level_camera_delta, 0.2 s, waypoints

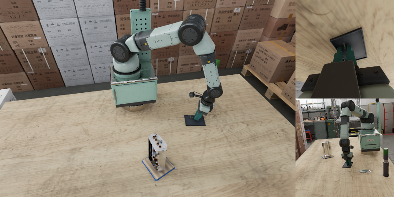R 280 782 741, -22 97 6, -24 0 -97, 14. Camera 800, -1 65 76, 100 1 0

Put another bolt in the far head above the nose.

R500496498500500500486
